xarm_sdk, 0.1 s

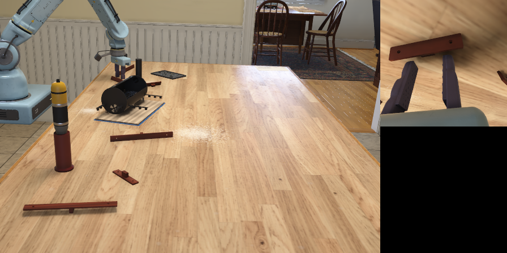R 449 272 26, 0 0 -100, -68 74 0, 36. Base. Camera 819 -1666 488, -2 94 -34, 100 3 3
arm.set_servo_cartesian([448.6, 272.4, 26.2, 180.0, -0.1, -137.4])
arm.set_gripper_position(425)
base.move(0.0, 0.0, 0.0)

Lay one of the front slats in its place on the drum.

arm.set_servo_cartesian([442.7, 266.3, 24.2, 180.0, 0.0, -137.6])
